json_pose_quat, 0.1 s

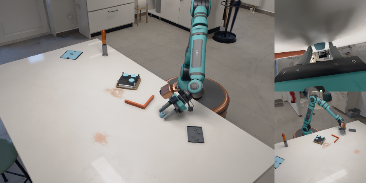R 510 592 775, 81 3 -58, -4 100 0, 56. Base. Camera 948 1628 1691, -22 -79 -57, -96 27 0
{"arm": {"position": [0.510, 0.592, 0.775], "rotation": [0.458, -0.021, 0.889, 0.008], "gripper": 0.056}, "base": [0.000, 0.000, 0.000]}

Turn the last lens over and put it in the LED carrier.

{"arm": {"position": [0.510, 0.591, 0.775], "gripper": 0.031}}
